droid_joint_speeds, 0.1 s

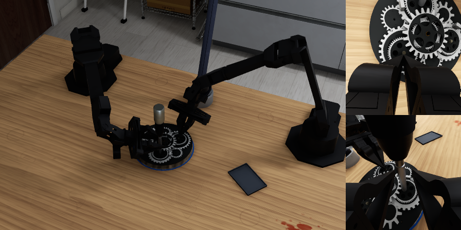R joints 39 40 77 65 75 76, 350 -5 87, -51 72 -48, 85 52 -13, 30. L joints 76 22 99 -26 47 -90, 241 24 43, 37 -17 -91, -5 -99 16, 0. Camera 1323 502 1231, -66 -31 -68, -41 91 -1

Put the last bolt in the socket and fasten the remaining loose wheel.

[0.12, -0.56, 0.97, 0.52, -1.13, -0.01, 0.55, 0.00, 0.00, 0.00, 0.00, 0.00, 0.00, 1.00]
